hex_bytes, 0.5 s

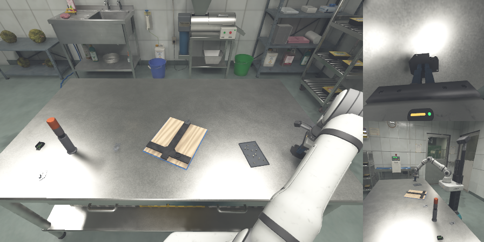R 597 711 540, -2 99 13, 59 -9 80, 7. Base. Head 0 43. Camera 731, 0 69 73, 100 0 0

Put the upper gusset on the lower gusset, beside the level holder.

8537FE64D80A81083CFF7800800800800800
